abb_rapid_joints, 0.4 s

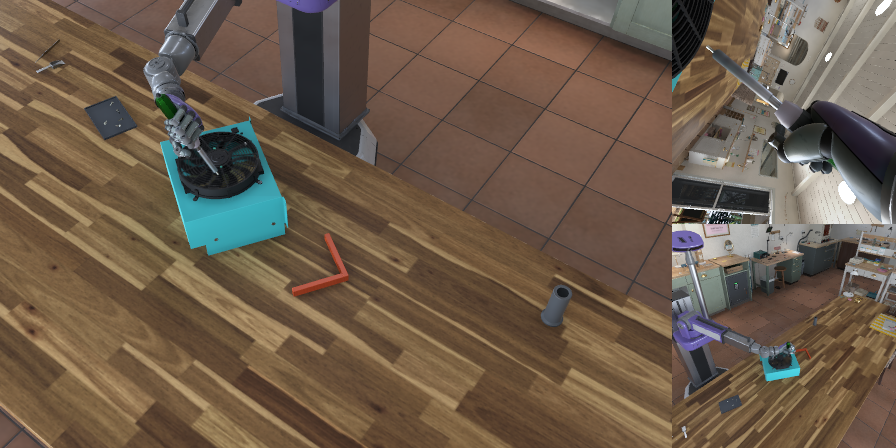R joints -18 85 200 -82 39 9, 844 381 307, 92 35 -18, -29 92 27, 0, tips 35 64 103, 19 32 75, 6 29 74, -8 26 69, -19 29 64. Torso joints 650. Base. Camera 1492 1259 1344, -51 -37 -77, -59 81 0
MoveAbsJ [-17.6,84.7,199.7,-81.6,38.8,8.9], vmax, fine, tool0;
g_MoveTo 0.0;
Set_thumb [35.4,63.6,102.6];
Set_index [18.8,32.1,74.6];
Set_middle [5.7,28.6,73.7];
Set_ring [-7.7,26.5,68.6];
Set_little [-18.8,28.6,64.2];
Set_torso [650.0];
Set_base [0.0,0.0,0.0];

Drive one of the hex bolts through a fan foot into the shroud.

MoveAbsJ [-16.7,86.1,252.6,-92.4,52.4,5.8], vmax, fine, tool0;
Set_thumb [34.0,64.6,102.2];
Set_index [18.9,31.2,73.4];
Set_middle [5.8,29.2,73.8];
Set_ring [-7.9,26.5,68.4];
Set_little [-17.3,28.7,56.2];
Set_base [0.0,-0.1,0.0];
